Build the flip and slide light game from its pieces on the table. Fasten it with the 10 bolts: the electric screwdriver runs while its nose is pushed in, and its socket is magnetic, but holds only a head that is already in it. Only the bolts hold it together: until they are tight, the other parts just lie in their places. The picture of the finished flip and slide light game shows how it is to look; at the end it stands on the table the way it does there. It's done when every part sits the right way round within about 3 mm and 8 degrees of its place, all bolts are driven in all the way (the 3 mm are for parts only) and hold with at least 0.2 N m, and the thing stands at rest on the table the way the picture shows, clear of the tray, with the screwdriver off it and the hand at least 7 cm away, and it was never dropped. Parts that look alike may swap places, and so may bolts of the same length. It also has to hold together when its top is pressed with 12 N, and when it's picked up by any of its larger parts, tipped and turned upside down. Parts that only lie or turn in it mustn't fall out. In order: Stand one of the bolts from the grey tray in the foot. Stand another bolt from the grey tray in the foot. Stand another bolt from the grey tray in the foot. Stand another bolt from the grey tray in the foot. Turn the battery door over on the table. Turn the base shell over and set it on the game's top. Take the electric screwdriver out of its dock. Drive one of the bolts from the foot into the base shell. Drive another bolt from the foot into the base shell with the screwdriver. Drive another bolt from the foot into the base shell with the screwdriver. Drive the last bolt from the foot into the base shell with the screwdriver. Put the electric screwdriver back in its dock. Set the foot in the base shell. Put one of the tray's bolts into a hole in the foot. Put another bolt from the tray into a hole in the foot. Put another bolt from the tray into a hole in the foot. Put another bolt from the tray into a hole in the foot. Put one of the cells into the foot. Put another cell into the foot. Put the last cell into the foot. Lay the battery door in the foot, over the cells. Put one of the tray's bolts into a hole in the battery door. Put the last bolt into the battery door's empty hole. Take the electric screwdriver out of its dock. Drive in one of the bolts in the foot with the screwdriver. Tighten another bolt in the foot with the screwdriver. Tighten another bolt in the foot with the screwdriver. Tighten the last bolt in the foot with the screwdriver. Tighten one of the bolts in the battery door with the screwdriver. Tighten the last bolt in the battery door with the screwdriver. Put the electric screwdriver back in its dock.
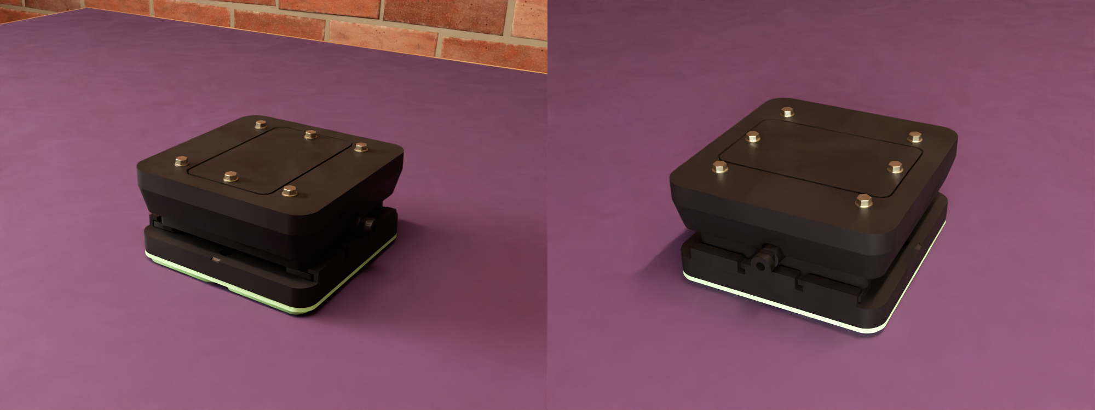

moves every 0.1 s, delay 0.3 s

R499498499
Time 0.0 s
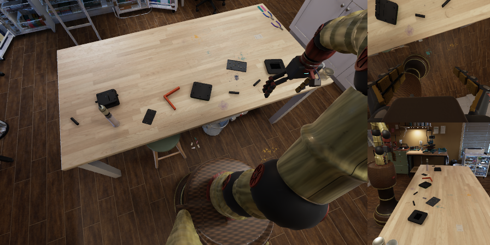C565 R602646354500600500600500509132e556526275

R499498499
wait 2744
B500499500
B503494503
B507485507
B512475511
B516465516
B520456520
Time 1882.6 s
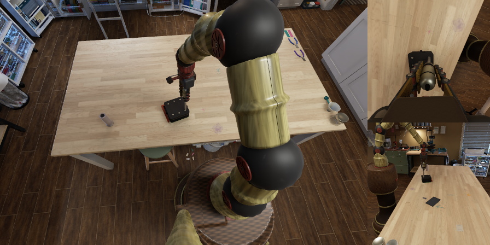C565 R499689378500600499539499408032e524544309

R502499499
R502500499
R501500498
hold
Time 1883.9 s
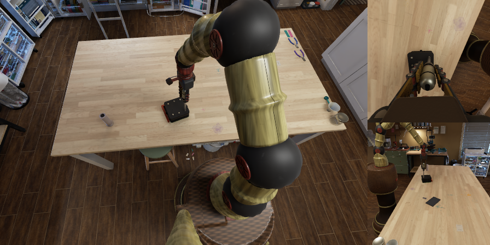C565 R499690378500600499539498408032e523545310

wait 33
R501499499
R501501499
R502504499
R502507498
R502507497
R501506497500500500500
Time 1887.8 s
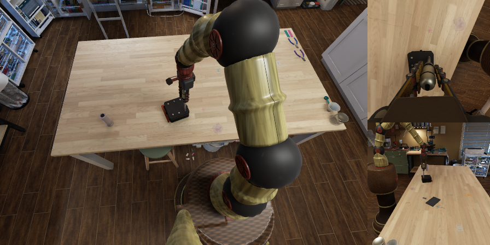C565 R499691378501600498539498408032e523545310

R501505497
R502504498
R502504498
hold
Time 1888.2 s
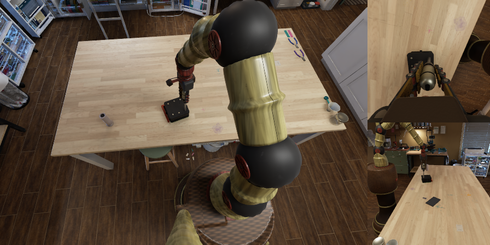C565 R499692378501600499539499408032e523546311

hold
hold
R501505497
hold
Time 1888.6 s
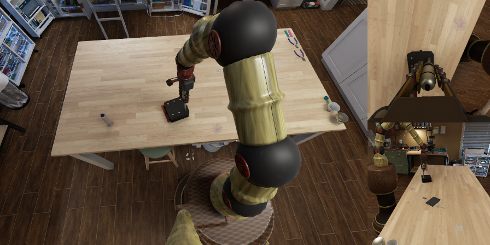C565 R499692379500600499539499408032e523546312

hold
R502505498
hold
hold
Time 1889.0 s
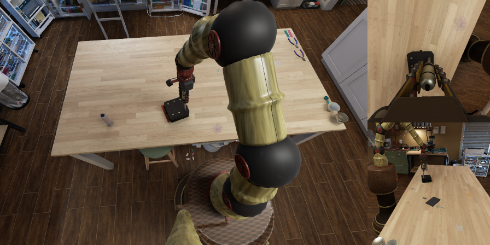C565 R499693379500600499539499408032e523546312

R501505497
hold
R502506497
hold
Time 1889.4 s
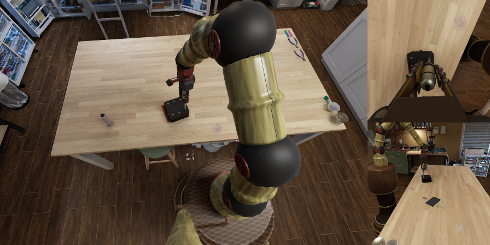C565 R499693379500600499539499408032e523546312

hold
hold
hold
hold
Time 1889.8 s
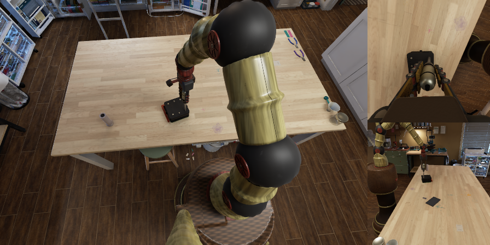C565 R499693379500600499539499408032e523546312

hold
hold
hold
hold
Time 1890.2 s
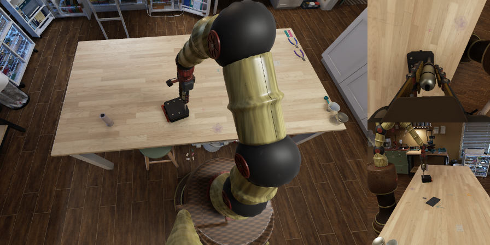C565 R499693379500600499539499408032e523546312

hold
hold
hold
hold
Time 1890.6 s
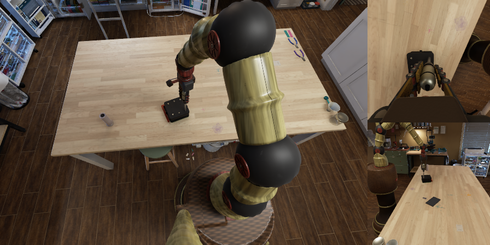C565 R499693378500600499540499408032e523546312

hold
hold
hold
hold
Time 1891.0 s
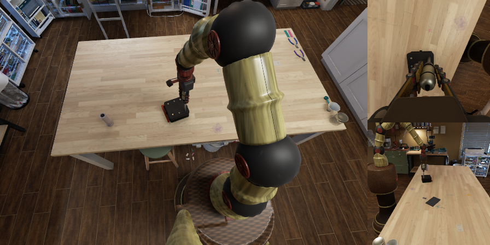C565 R499693378500600499539499408032e523546312

hold
hold
hold
hold
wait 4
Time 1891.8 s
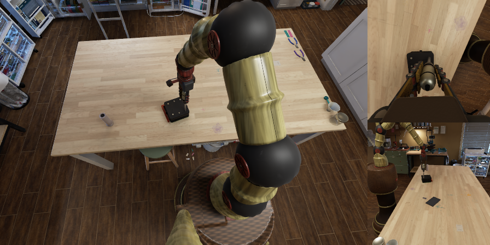C565 R499693378500600499539499408032e523546312

hold
hold
R501501498
R501498499
R500496502498500499500
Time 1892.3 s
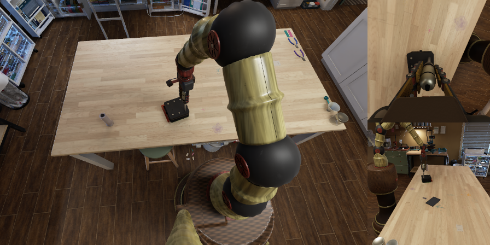C565 R499693378500600499539499408032e523546312

R499496505496500498500
R497498510492500496500
R494499515488500495500
R492502520484500493500
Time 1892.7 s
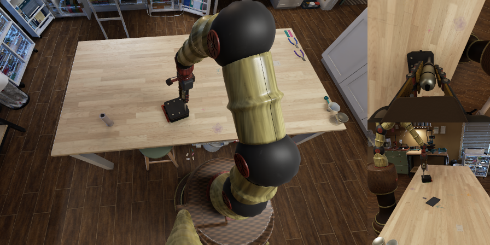C565 R498692379502600496539495408032e522547313

R491505522483500493500
R491508522483500493500
R491508520485500495500
R493506516490501497500
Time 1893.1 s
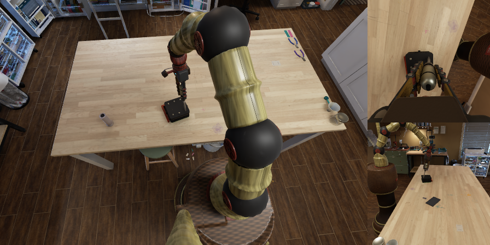C565 R496693386511597476538474411032e518555323

R495502511494501499500
R497495506
R499491504499500500500
hold
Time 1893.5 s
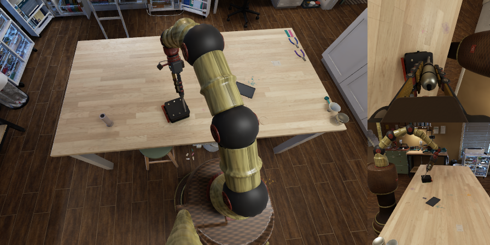C565 R492696393519587455534451420032e511577340

R501496500
hold
hold
R501498499
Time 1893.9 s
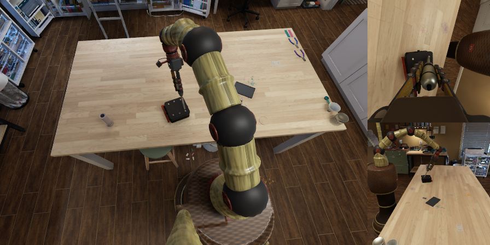C565 R491694395519587454534450420032e511578341

hold
hold
hold
hold
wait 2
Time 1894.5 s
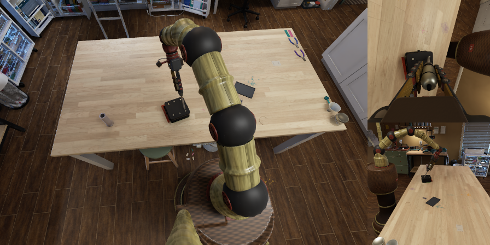C565 R491695395520587454534450420032e511578341

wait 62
R501494499
R501489499501500500500
R502484500505500502500
R503482502510501504500
R505481503515501506500
R505483502518501508500
R505487502519501508500
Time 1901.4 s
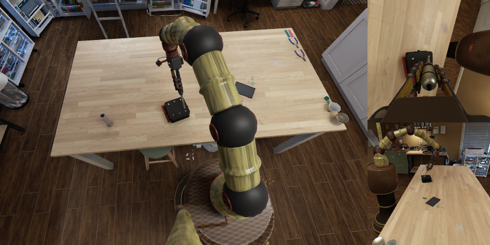C565 R492691395518589458535455418032e513571337

R505491503519501508500
R504494503517501507500
R503496502515501506500
R502498500510500504500
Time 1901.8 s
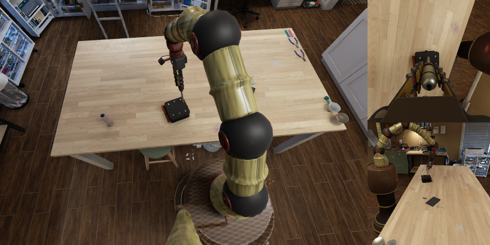C565 R493686397508598482537480409032e518556325

R501500499505500502500
R501501500
R501501500501500500500
R501501500
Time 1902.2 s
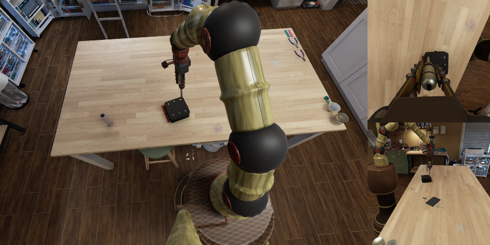C565 R493686398500600500537500407032e521551319

R501500499
hold
hold
hold
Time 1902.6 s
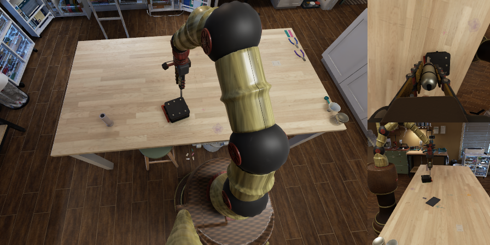C565 R494687398500600502537501407032e521551319

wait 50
R500499497
R499500496
R499500495
R499499495
R499500495
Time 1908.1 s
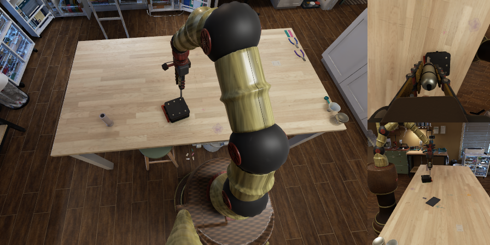C565 R493688398500600501537501407032e521551319

R498501495
R499501497
R500500498
R501500499
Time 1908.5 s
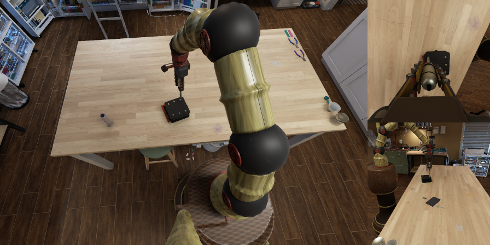C565 R492689396500600502537501407032e520551319

hold
R501499499
R501499499
hold
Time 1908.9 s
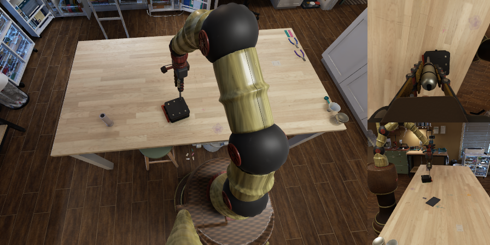C565 R492690396500600502537501407032e520552319

R501498499
hold
hold
hold
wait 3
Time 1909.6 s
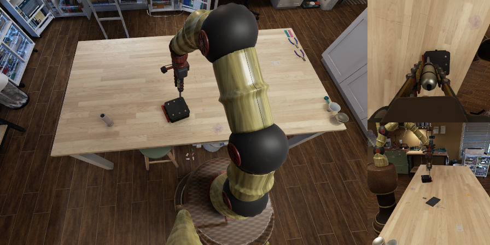C565 R492690396500600502537501407032e520552319

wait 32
R502498499
R502500499
R502502498
R501505498
R501507497
R502508497500500500500
R502509498
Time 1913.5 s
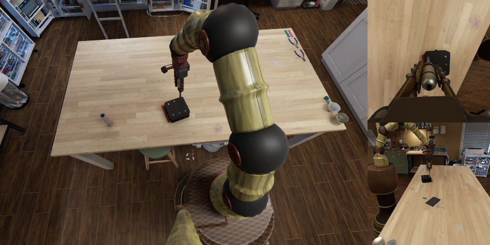C565 R492691396500600502537502407032e520552319

R502509497
R502507498
hold
hold
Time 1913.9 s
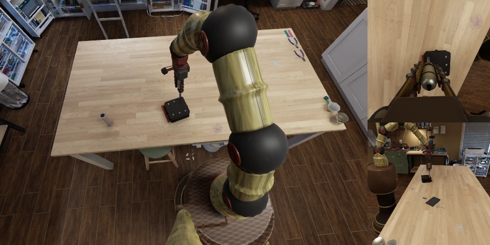C565 R492692397499600502537502407032e519553321

R502507497
hold
R502507497
hold
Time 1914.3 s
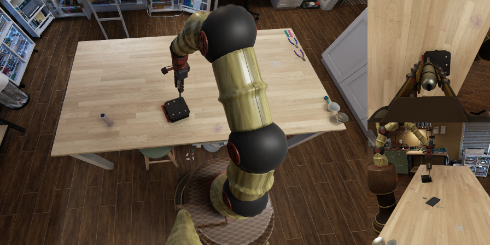C565 R492692397499600502537502407032e519553321

R502508497
hold
R502508497
hold
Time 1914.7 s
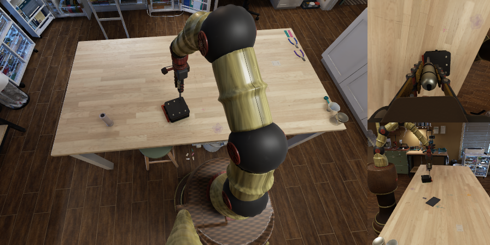C565 R492693397499600502537502407032e519553321

R502508497
R502509496
hold
R502509496
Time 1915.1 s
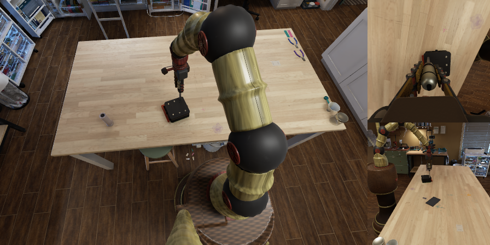C565 R492693397499600502537502407032e519553321

hold
hold
hold
hold
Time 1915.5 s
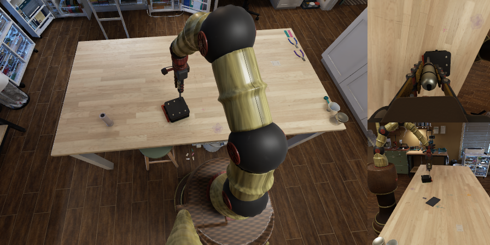C565 R492693397499600502537502407032e519553321

hold
R502508496
hold
hold
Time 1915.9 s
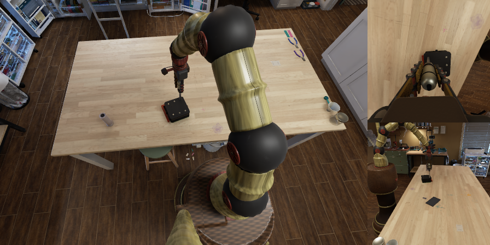C565 R492693397499600502537502407032e519553321

hold
hold
hold
hold
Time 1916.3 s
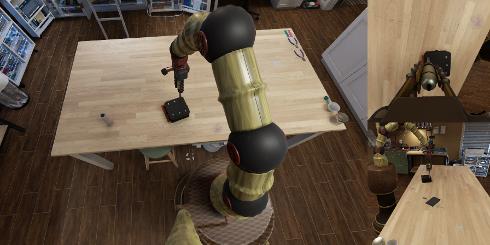C565 R492693397500600502537502407032e519553321

hold
hold
hold
hold
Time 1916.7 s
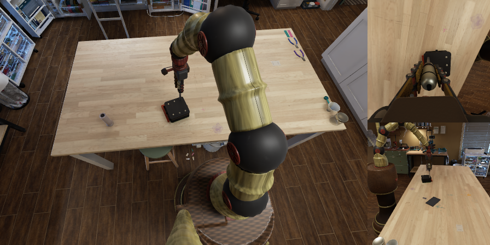C565 R492693397499600502537502407032e519553321

hold
hold
hold
hold
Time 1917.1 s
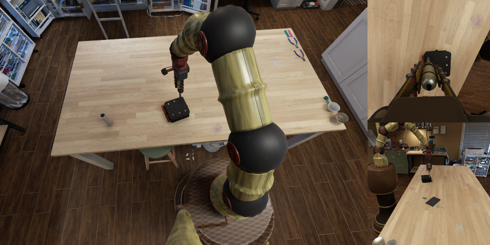C565 R492693397500600502537502407032e519553321

hold
hold
hold
hold
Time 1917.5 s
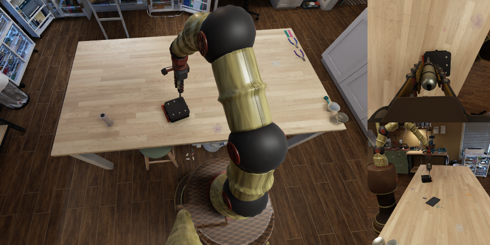C565 R492693397500600502537502407032e519553321

hold
hold
hold
hold
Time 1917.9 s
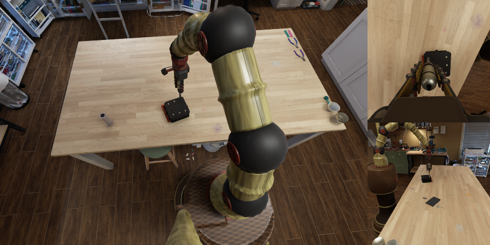C565 R492693397500600502537502407032e519553321

R502506497
R502503497
R502500497500500500500
R502496497501500500500
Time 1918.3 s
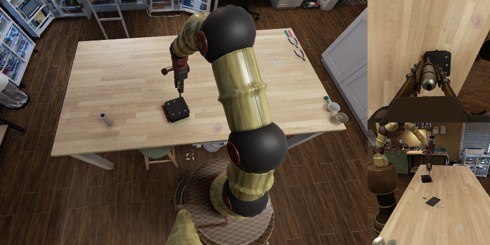C565 R492693397499600502537502407032e519553321

R503495494504500501500
R506497488508500503500
R508500482513500505500
R509502477517500507500
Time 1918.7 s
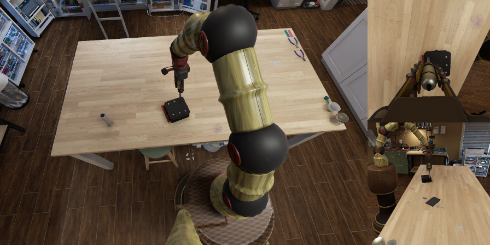C565 R492693396499600503537503407032e520552320

R509504476517500507500
R508505480513500505500
R505505486508500504500
R504505490505500503500
